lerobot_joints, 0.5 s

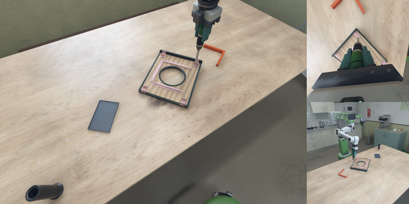R joints 64 94 -99 72 -94 84 97, 851 -291 213, 1 -19 -98, -100 -3 -1, 31. Torso joints 416. Base. Head -31 59. Camera 500 160 561, 44 -27 -86, -52 -85 0
{"j1.pos": 63.5, "j2.pos": 94.3, "j3.pos": -98.6, "j4.pos": 71.6, "j5.pos": -94.4, "j6.pos": 83.8, "j7.pos": 96.9, "grip.pos": 33, "t1.pos": 415.5, "forward.pos": 0.0, "left.pos": 0.0, "turn_left.pos": 0.0, "pan.pos": -31.3, "tilt.pos": 59.2}

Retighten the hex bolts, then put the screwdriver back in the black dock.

{"j1.pos": 66.5, "j2.pos": 92.6, "j3.pos": -95.9, "j4.pos": 68.6, "j5.pos": -90.4, "j6.pos": 82.9, "j7.pos": 90.8, "grip.pos": 0, "t1.pos": 415.7, "forward.pos": 0.0, "left.pos": 0.0, "turn_left.pos": 0.0, "pan.pos": -31.3, "tilt.pos": 59.2}
